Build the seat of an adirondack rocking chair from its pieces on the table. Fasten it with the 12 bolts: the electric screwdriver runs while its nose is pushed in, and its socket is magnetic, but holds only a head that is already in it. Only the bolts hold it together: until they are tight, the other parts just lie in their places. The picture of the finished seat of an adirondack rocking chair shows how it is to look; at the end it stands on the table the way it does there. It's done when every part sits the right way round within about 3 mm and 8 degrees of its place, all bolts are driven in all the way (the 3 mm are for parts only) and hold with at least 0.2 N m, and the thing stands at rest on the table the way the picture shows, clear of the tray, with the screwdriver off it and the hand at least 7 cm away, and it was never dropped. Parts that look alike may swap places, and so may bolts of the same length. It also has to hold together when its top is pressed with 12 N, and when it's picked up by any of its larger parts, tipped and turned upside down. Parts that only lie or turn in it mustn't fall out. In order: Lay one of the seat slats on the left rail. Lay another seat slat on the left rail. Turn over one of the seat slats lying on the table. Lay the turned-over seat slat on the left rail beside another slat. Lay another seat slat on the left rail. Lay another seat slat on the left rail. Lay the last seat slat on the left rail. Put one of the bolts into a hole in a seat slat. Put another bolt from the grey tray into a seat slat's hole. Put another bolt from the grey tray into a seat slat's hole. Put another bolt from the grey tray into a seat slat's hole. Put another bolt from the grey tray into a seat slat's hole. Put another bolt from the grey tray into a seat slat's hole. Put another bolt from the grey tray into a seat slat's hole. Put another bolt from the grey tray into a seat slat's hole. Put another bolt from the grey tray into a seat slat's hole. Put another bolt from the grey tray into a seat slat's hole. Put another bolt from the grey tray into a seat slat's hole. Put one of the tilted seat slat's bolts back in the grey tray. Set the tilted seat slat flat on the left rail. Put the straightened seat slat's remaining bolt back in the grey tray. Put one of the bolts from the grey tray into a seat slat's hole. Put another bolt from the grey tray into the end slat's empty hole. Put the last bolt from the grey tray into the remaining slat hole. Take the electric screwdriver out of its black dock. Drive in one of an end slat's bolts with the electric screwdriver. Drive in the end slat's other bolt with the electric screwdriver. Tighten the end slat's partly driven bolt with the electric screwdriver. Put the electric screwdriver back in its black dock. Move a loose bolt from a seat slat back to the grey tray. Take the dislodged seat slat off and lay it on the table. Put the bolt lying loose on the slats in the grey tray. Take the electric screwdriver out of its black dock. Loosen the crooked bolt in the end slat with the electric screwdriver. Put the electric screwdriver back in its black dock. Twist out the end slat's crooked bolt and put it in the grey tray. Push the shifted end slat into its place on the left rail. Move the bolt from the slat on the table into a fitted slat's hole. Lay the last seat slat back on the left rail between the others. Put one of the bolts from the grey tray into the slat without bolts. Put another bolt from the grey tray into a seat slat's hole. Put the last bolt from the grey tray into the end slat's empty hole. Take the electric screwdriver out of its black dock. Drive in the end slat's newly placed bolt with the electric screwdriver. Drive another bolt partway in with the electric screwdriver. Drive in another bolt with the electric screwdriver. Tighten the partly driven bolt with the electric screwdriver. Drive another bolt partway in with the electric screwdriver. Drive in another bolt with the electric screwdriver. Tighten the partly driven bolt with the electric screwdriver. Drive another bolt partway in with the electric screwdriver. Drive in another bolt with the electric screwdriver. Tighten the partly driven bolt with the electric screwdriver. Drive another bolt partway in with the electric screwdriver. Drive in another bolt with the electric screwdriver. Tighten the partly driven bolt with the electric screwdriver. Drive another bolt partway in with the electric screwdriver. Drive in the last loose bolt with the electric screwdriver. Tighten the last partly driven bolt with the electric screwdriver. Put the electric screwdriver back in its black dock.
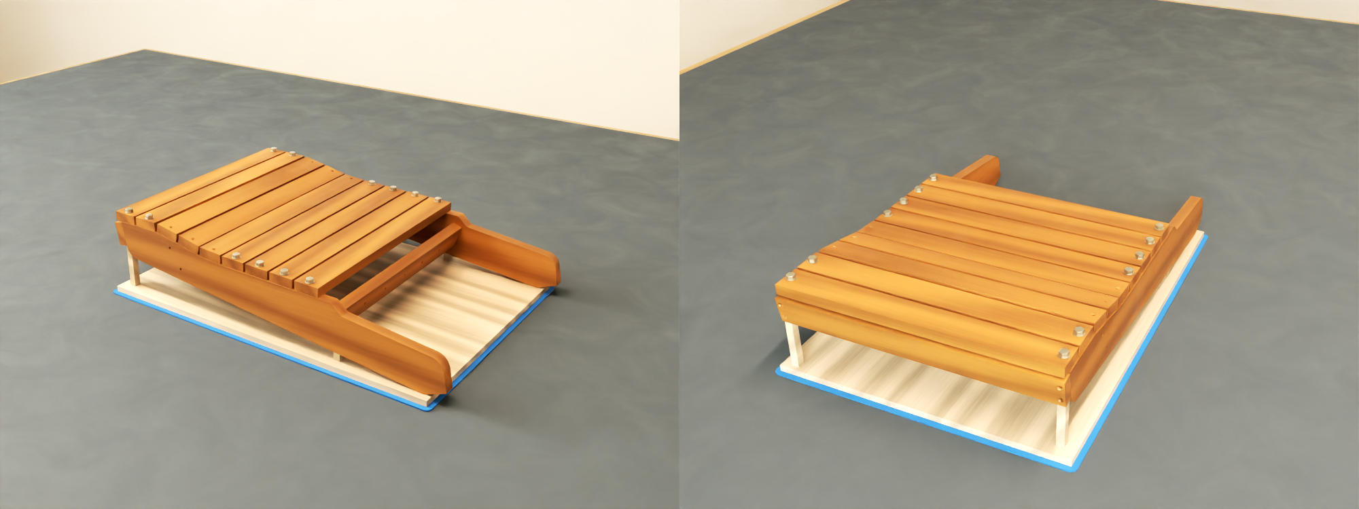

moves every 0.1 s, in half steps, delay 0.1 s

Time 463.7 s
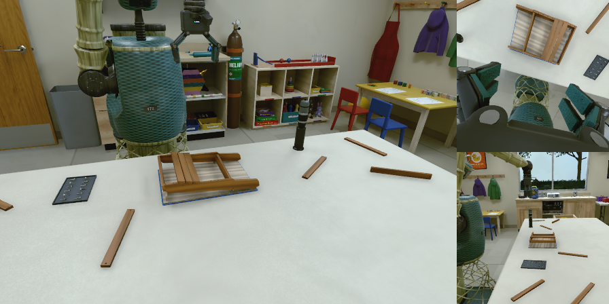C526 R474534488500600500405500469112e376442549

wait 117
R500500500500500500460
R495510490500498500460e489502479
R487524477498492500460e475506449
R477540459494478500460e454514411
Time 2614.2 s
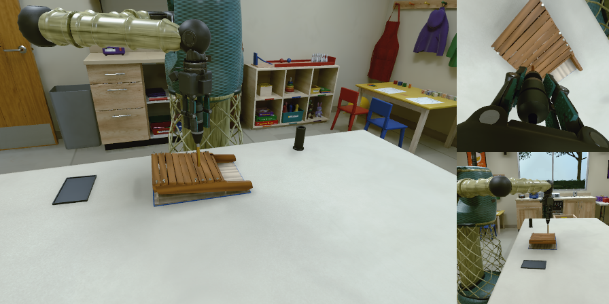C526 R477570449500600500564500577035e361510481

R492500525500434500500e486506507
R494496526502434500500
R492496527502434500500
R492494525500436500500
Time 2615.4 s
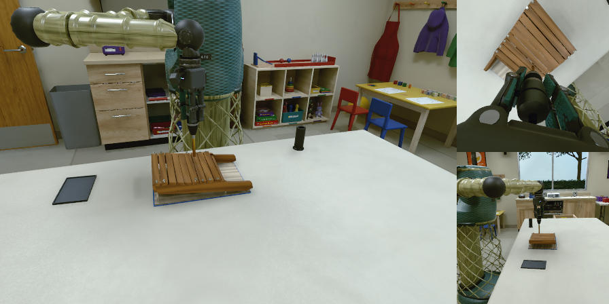C526 R472571466500600500428500569035e353510485

R494496526500434502500
R492494527500434500500e490498505
R492498527500434500500
R492498527500434500500
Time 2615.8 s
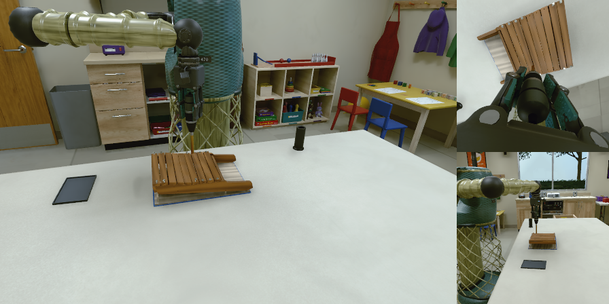C526 R470570471500600500404500527035e351510486

R492500527500438500500e490506507
R492502529500450500500
R492510527500466500500
R495506518500482500500
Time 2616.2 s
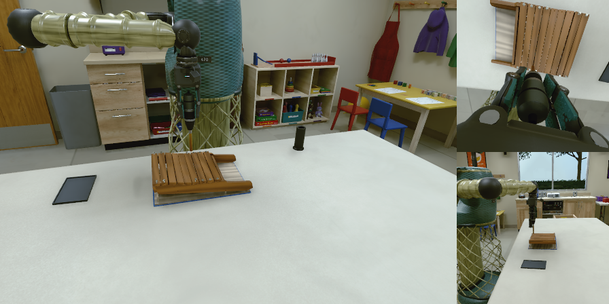C526 R468571477500600500402500482035e348512488

hold
hold
hold
hold
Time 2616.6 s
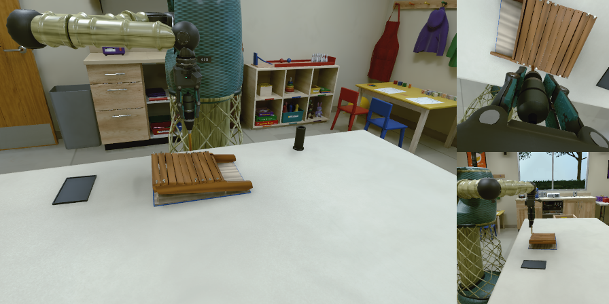C526 R467572479500600500403500474035e347512489

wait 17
R500496500500498500500
hold
hold
hold
hold
hold
hold
R502498502
R508494503
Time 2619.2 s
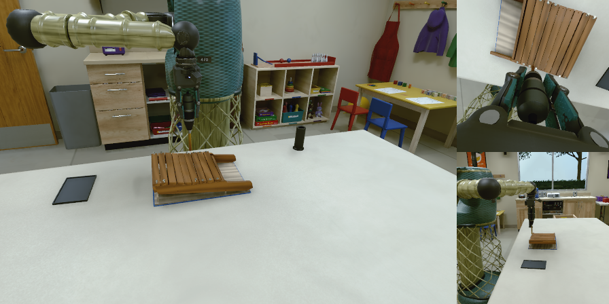C526 R467572479500600500404500474035e347512489

R512492507
R512496507
R512504507
R508508505
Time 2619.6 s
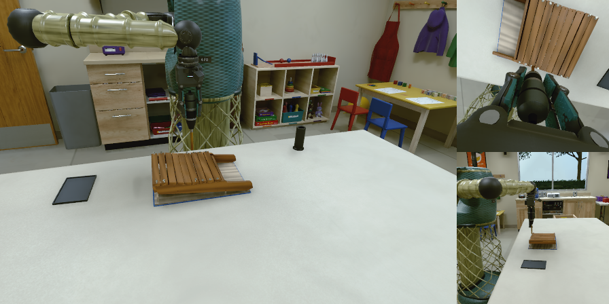C526 R469572480500600500403500474035e349511488

R502508502
R500504502
R500502502
hold
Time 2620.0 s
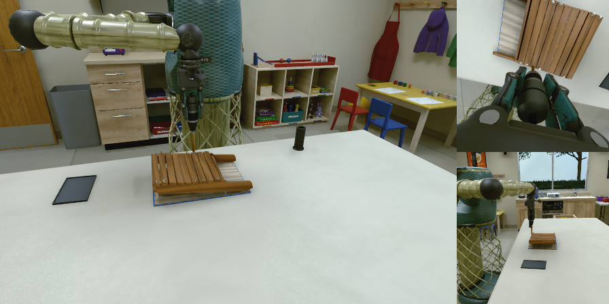C526 R470574481500600500404500474035e350512487

hold
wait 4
R500498500
R500500500
hold
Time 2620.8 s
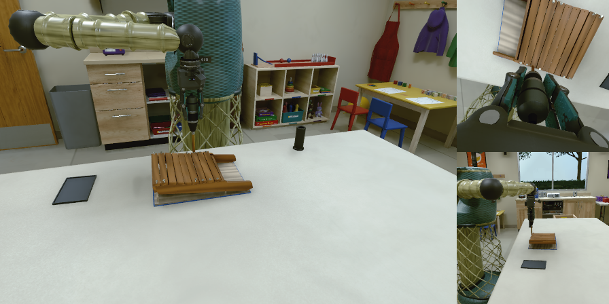C526 R470574481500600500404500474035e350512487

R502500498
hold
R504498502
R502498504
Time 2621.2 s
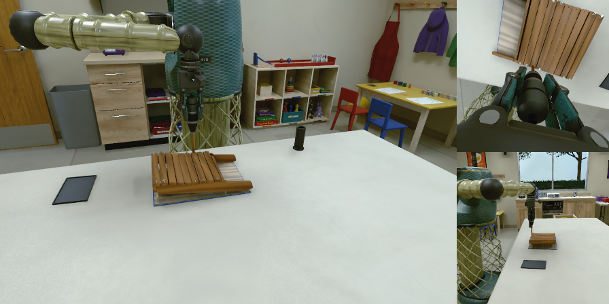C526 R470574481500600500404500474035e350512487

R500498506
R498498504
R498500502
R498500498
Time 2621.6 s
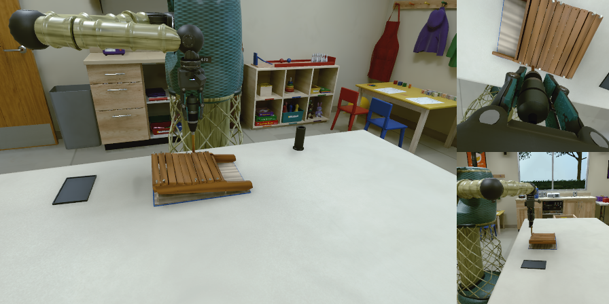C526 R470574481500600499404500474035e350512487

R498500498
R500498498
R502498498
R504498500500500502500
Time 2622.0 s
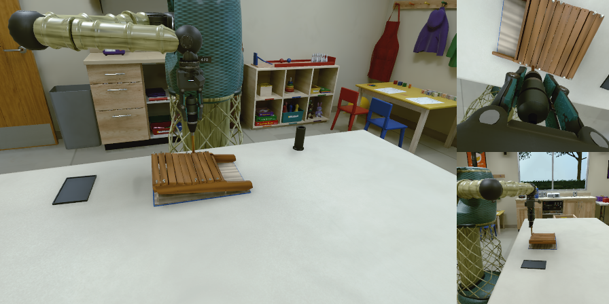C526 R470575481501600500403501474035e349513487

R504498502
hold
hold
R500500502
